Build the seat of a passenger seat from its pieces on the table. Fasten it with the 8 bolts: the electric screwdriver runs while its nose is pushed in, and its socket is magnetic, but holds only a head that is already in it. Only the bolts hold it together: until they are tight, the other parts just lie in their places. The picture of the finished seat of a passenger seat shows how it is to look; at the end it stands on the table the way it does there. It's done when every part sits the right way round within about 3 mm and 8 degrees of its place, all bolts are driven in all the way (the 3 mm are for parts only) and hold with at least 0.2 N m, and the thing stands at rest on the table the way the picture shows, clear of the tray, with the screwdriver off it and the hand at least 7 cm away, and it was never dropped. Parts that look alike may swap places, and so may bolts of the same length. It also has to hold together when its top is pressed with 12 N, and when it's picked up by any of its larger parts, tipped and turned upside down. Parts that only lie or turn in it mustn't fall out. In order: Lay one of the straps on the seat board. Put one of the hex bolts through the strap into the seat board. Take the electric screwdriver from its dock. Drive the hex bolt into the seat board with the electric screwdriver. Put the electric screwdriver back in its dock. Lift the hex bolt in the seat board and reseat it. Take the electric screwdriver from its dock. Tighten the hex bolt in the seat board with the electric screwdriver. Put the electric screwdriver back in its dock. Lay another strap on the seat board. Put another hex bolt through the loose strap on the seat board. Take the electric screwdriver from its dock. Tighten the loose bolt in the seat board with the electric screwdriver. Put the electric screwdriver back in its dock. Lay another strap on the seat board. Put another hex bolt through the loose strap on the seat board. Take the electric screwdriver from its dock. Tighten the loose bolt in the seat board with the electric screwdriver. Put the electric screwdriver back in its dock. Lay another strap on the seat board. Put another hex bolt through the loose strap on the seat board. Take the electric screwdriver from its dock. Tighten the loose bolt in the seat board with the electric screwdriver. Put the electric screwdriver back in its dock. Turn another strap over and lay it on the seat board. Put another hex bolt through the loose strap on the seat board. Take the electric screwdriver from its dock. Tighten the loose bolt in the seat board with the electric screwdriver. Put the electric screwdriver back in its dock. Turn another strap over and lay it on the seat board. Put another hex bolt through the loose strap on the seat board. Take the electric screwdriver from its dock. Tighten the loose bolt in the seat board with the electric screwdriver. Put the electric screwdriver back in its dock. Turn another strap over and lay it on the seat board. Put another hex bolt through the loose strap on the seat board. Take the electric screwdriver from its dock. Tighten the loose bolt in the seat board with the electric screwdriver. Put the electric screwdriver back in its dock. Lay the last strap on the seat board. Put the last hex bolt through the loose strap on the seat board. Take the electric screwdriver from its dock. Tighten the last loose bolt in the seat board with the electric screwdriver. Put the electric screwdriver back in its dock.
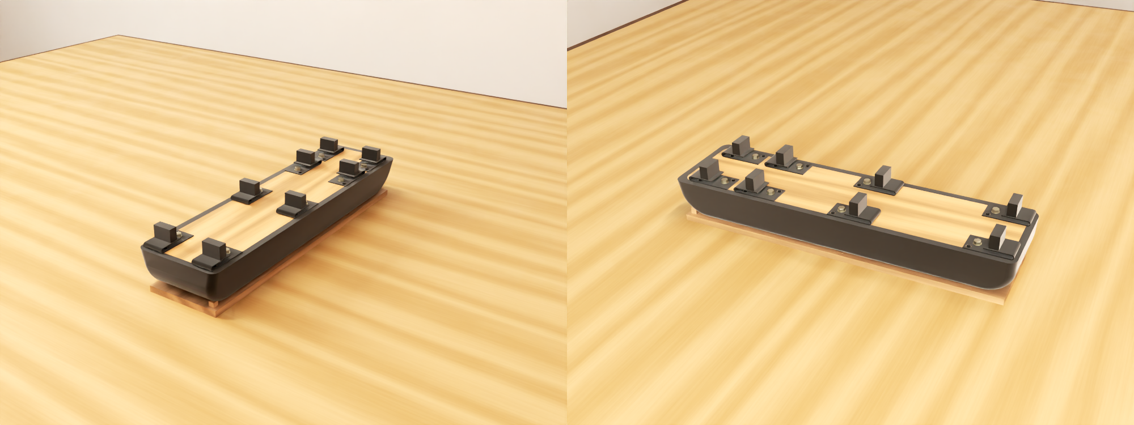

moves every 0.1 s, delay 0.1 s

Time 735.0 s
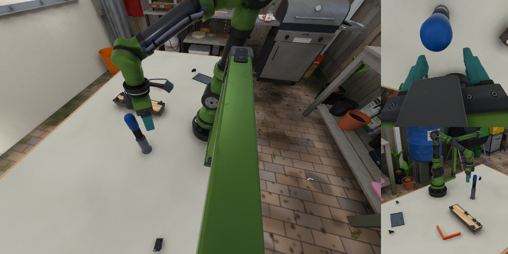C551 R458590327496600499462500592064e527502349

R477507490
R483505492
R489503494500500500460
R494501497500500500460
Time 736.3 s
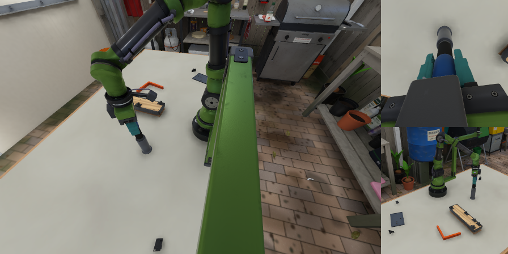C551 R449593324495600499462499592035e516502353

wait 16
R501499499
R501495499
R501489499
R500479500
R500470500
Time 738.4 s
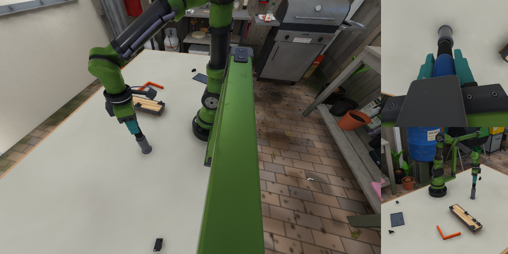C551 R449590323495600498462500592035e517502352

R500464500
R500463501
R500463502
R499464503
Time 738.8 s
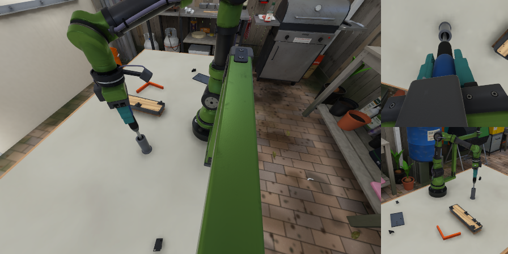C551 R449574324495600498462500592035e523501350

R495472510
R491483518
R486493529
R483499539
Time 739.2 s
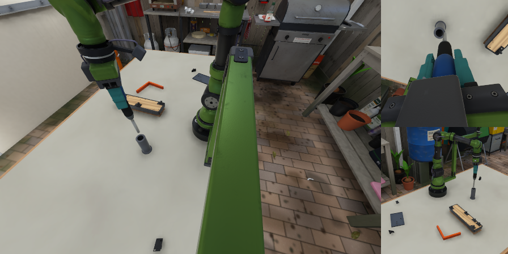C551 R445564331495600498462500592035e524501351

R481503546
R481505549501500501500
R481506549
R480507549
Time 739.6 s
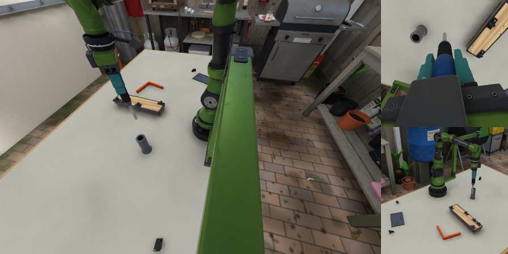C551 R438566350495600499462499592035e520501353

R481507549
R482507549
R482509547
R483511544
